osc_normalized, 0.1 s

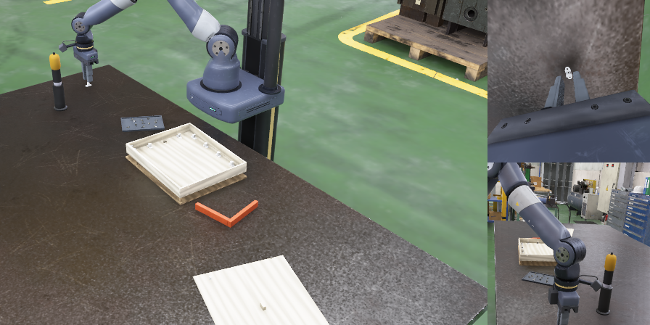R 421 -392 35, 0 0 -100, -2 -100 0, 19. Base. Camera 1515 1593 1062, -60 -59 -54, -73 68 5

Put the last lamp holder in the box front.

[-0.002, 0.001, -0.024, 0.000, 0.000, 0.000, 0.68, 0.000, 0.000, 0.000]
